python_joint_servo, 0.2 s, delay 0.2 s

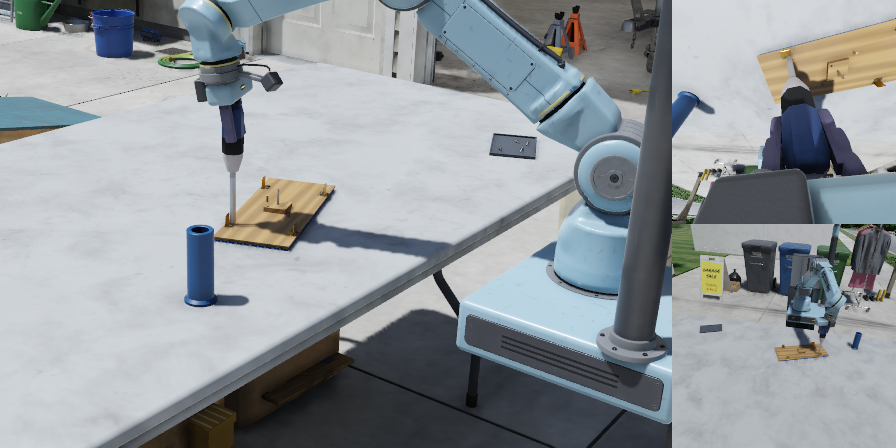R joints -17 48 0 65 -29 92 -32, 641 178 174, -16 -7 -99, 38 -93 1, 33. Torso joints 460. Base. Camera -467 1405 680, 55 -75 -37, -80 -60 4
arm.servo_j([-0.301, 0.840, 0.004, 1.131, -0.498, 1.604, -0.554])
arm.gripper.move(0.033)
torso.move(0.460)
base.move(0.000, 0.000, 0.000)

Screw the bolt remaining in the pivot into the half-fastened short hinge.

arm.servo_j([-0.299, 0.844, 0.005, 1.139, -0.491, 1.589, -0.548])
arm.gripper.move(0.000)
